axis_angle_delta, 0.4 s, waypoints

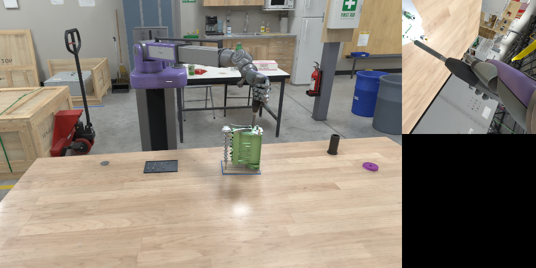R 873 440 337, 79 -45 -42, 42 89 -18, 0, tips 66 96 79, 21 45 89, 5 36 83, -11 32 78, -27 40 74. Base. Camera 1829 171 659, -91 7 -42, 8 100 -1

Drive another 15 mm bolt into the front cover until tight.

position: -0.2 0.1 -0.6; rotation: -0.06 1.00 0.02 0.5; thumb: -0.1 -0.1 0.1; index: 0.0 -0.2 -0.4; middle: 0.0 -0.1 -0.6; ring: 0.0 -0.1 -0.5; little: 0.0 0.0 -0.1
base: 0.0 0.0 0.0
